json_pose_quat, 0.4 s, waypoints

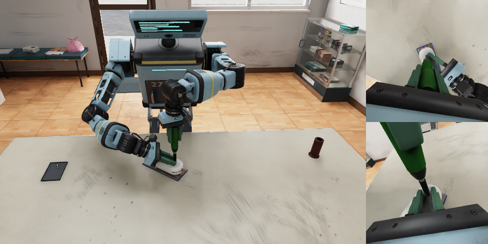R 575 4 67, -1 87 -49, 100 1 0, 21. L 575 13 183, 1 0 -100, 34 -94 0, 30. Camera 1402 -4 785, -84 5 -54, 6 100 0
{"right": {"position": [0.575, 0.004, 0.067], "rotation": [0.358, -0.608, -0.613, -0.356], "gripper": 0.021}, "left": {"position": [0.575, 0.013, 0.183], "rotation": [0.000, -0.985, -0.173, -0.005], "gripper": 0.030}}

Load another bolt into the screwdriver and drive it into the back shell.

{"right": {"position": [0.575, 0.004, 0.060], "rotation": [0.355, -0.610, -0.615, -0.352]}, "left": {"position": [0.575, 0.013, 0.179], "rotation": [0.002, -0.985, -0.173, -0.002], "gripper": 0.000}}
